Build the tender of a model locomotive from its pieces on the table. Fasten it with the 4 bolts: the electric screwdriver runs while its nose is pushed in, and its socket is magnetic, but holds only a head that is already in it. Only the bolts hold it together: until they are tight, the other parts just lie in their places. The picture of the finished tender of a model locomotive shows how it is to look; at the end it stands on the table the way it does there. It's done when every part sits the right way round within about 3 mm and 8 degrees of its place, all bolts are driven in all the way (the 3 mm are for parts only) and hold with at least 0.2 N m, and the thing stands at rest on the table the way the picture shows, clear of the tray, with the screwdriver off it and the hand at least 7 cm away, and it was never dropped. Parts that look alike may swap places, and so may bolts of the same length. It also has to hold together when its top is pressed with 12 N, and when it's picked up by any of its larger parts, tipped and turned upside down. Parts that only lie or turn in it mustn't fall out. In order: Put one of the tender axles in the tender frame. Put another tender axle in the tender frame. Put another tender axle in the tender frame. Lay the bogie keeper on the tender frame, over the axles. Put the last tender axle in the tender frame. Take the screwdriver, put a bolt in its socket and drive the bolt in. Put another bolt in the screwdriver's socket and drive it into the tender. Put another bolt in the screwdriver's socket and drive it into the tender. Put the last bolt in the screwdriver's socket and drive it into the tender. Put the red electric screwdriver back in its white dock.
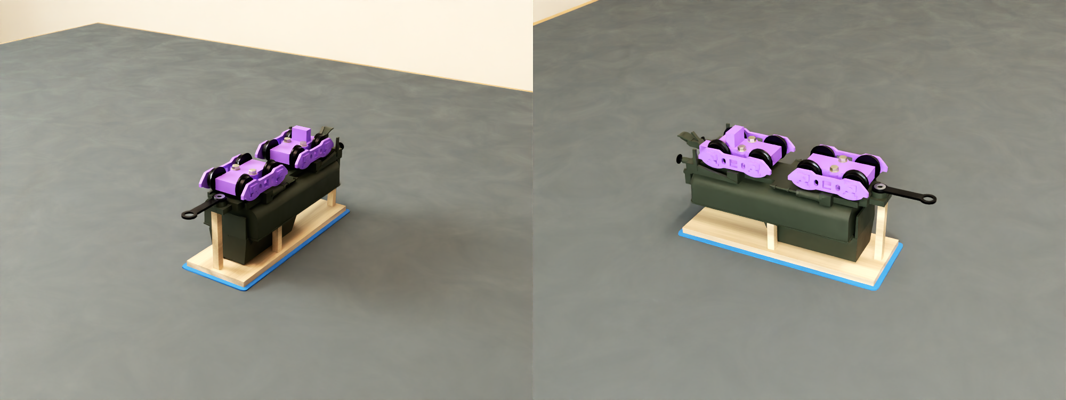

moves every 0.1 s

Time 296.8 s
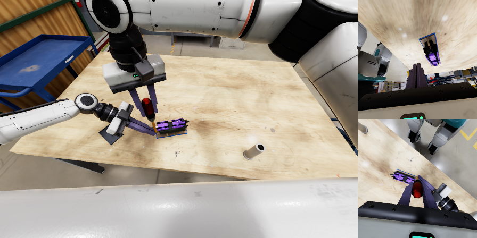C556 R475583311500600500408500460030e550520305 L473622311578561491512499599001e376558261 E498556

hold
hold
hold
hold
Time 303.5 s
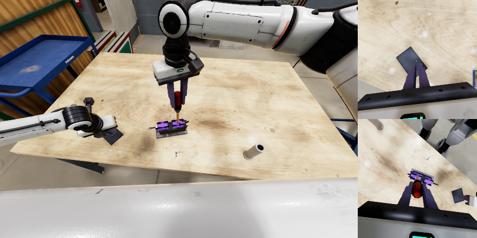C556 R498591328500600500408500460030e570526307 L414640321486594531592500539009e370549255 E498556

hold
hold
hold
hold
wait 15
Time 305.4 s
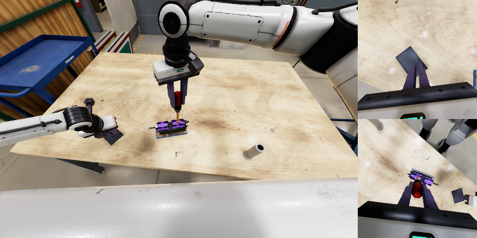C556 R498591328500600500408500460030e570526307 L415640321486594531592500540009e370549255 E498556

hold
hold
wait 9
L500500501
R500500500 L499502503
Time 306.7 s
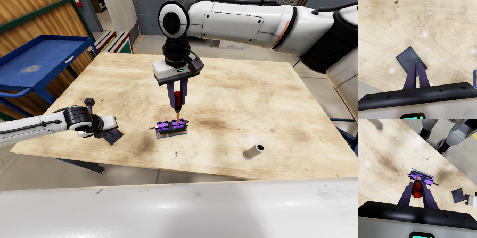C556 R498591328500600500408500460030e570526307 L414640322486594531592500540009e370549255 E498556

R499501501 L497504506
R499502501 L494506511
R499503500 L492508515501499500500
R500503500 L492508515
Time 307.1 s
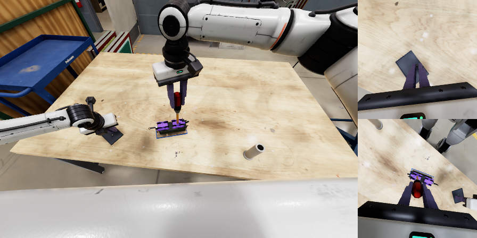C556 R498593328500600500408500460030e570527307 L412644327486594531592500540009e371550257 E498556

R500502500 L493508513
R500502500e501498499 L496507509
L498507504e502501504
L498505501500500500500
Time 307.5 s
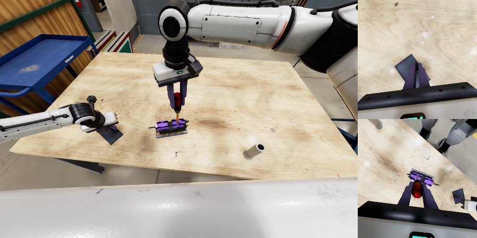C556 R498593328500600500408500460030e570526307 L410646330486594532592500540009e372551259 E498556

L498504501
hold
hold
L498504501500500501491
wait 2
L498504501500499500500
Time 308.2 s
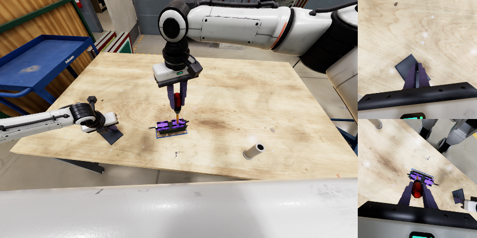C556 R498593328500600500408500460030e569526307 L410646330487594531592500540009e372551259 E498556

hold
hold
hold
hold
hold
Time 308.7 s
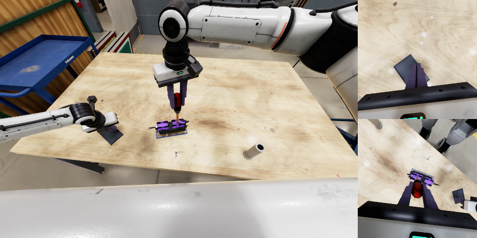C556 R498593328500600500408500460030e569526307 L411646330488594532592498540002e372551259 E498556

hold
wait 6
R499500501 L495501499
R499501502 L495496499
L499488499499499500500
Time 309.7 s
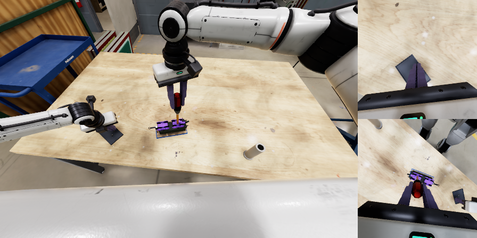C556 R498594328501600499408500460030e569526307 L410645330487594531591499541002e372550258 E498556

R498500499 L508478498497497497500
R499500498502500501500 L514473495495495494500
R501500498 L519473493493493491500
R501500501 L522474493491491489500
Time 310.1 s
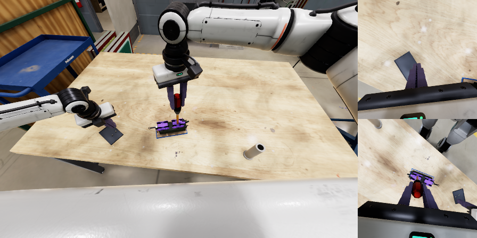C556 R498594328500600500408500460030e570526307 L416633328495597523587493549000e372547258 E498556

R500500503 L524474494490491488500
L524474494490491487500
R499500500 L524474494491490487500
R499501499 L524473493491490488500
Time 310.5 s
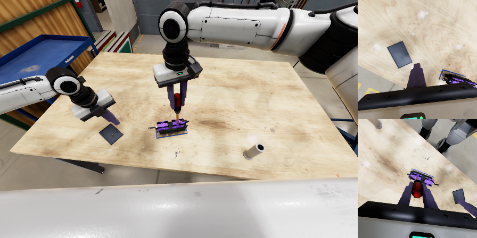C556 R498594328500600500408500460030e570526307 L426623325509599511578486561000e372544261 E498556

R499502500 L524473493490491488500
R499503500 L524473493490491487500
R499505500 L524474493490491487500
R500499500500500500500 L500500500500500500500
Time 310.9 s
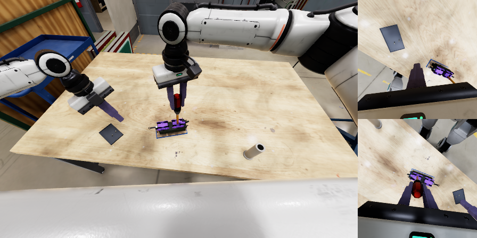C556 R497594328501600500408501460030e569526307 L436611323527596500566482573000e373543262 E498556

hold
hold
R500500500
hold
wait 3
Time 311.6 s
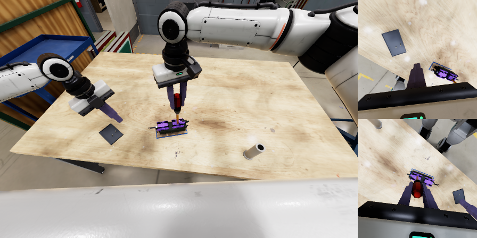C556 R498594328501600500408501460030e569526307 L434614323522597502569483570000e373543262 E498556

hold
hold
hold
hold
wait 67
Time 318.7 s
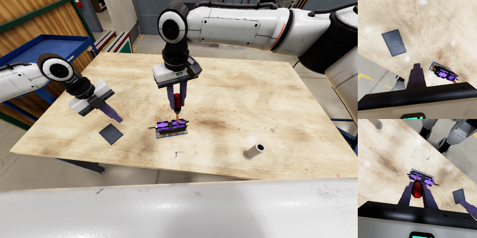C556 R498594328501600500408501460030e569526307 L434614323522597502569483570000e373543262 E498556

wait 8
L500500500500500500514
R500500501 L497503499500501501509
R500500502 L493507498501502503500
R499500501 L486515496502504506500
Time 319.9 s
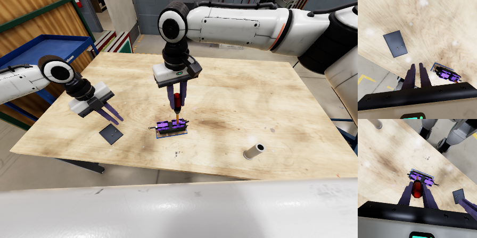C556 R498594328501600499408500460030e569526307 L432616322519598503571484568014e373543262 E498556

R498501499 L479522494504506509500
R499501498 L474527492504508511500
R501501498 L472529492504509512500
R502501501500500501500 L473530492505508512500
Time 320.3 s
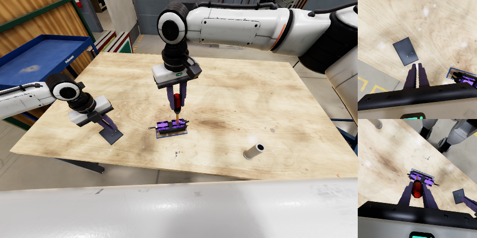C556 R497594328501600501408501460030e569526307 L422627319505600506580492560008e371545258 E498556

R500501503 L474529493505507511500
L480527494503506508500
R499501500 L487524497502504505500
R500502499 L493518498501502503500
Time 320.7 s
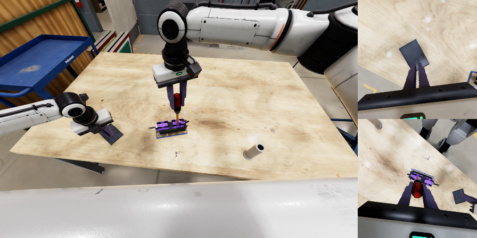C556 R497594328501600500408501460030e569526307 L413640317493599512586500552008e370548255 E498556

R500503500 L498511499
R500504500 L500506500
R500506500 L500502500
R500507500
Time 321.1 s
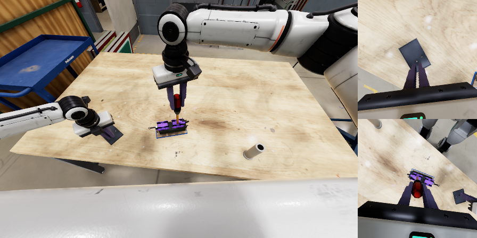C556 R497595328501600500408501460030e569527307 L413642317493599512586500552008e371549256 E498556

R500506500
hold
hold
R500506500
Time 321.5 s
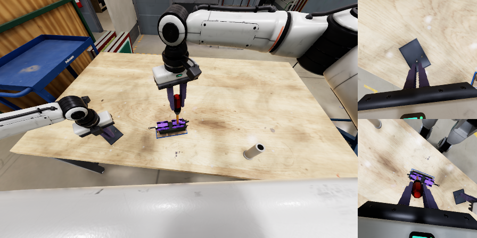C556 R497595328501600500408501460030e569527307 L413642317493599512586500552008e371549256 E498556

hold
hold
hold
hold
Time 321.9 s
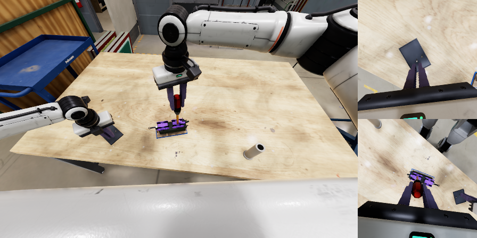C556 R497595328501600500408501460030e569527307 L413642317493599512586500552008e371549256 E498556

R500506500
hold
hold
hold
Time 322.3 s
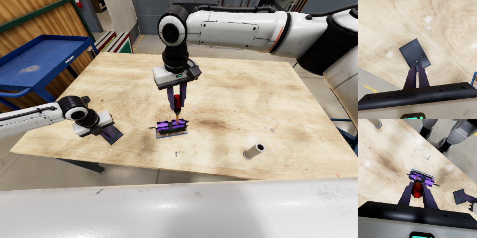C556 R497595328501600500408501460030e569527307 L413641317493599512586500552008e371549256 E498556

R500506501
hold
hold
R500506500
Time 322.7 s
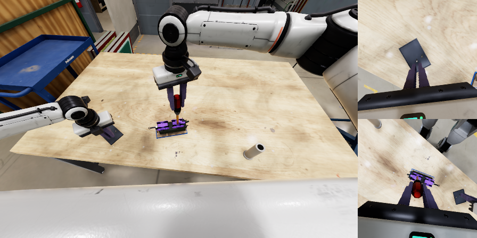C556 R497595328501600500408501460030e569527307 L413641317493599512586500552008e371549256 E498556

hold
hold
R500506501
R500507501
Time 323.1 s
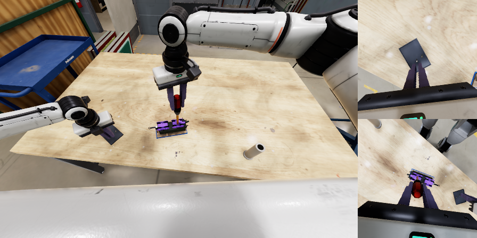C556 R497595328501600500408501460030e569527307 L413641317493599512586500552008e371549256 E498556

hold
hold
hold
hold
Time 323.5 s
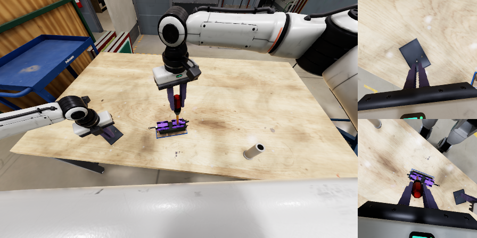C556 R497596328501600500408501460030e569527307 L413641317493599512586500552008e371549256 E498556

hold
hold
hold
R500506500
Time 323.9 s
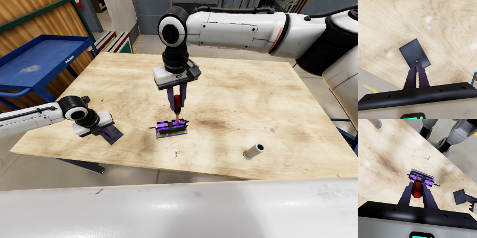C556 R497596328501600500408501460030e569527307 L413641317493599512586500552008e371549256 E498556

hold
R500506500
hold
hold
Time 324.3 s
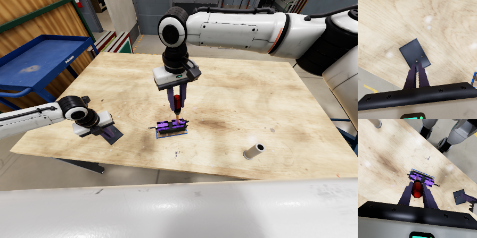C556 R497596328501600500409501459030e569527307 L413641317493599512586500552008e371549256 E498556

hold
hold
hold
hold
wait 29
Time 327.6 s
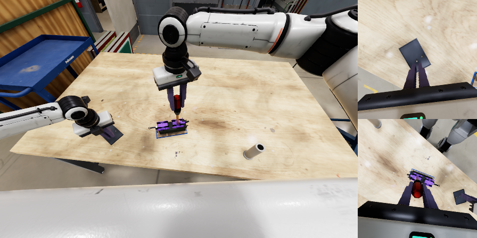C556 R497596328501600500408501460030e569527307 L413641317493599512586500552008e371549256 E498556

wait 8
R500505500 L499501502500501500500
R500503500 L497502505
R500499500 L495504509500503500500e502498505
R500496500 L493506512500505500500
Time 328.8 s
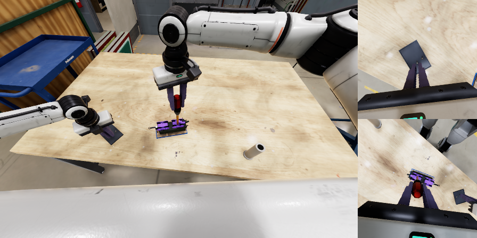C556 R498595328501600500408501460030e569527307 L412642318493599512586500551008e371549256 E498556

R500496500 L494507513500505500500
R500495500 L494508511500504500500
R499494500 L496508507
L498507503
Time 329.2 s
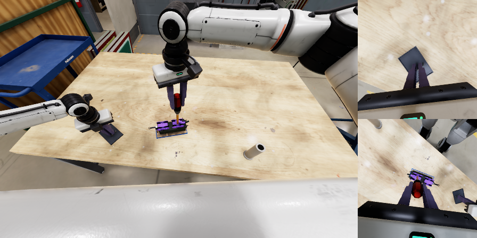C556 R498594328500600500408501460030e570526307 L409645323494599512590500545008e372550258 E498556

R500499500 L499506501
L500504500
hold
hold
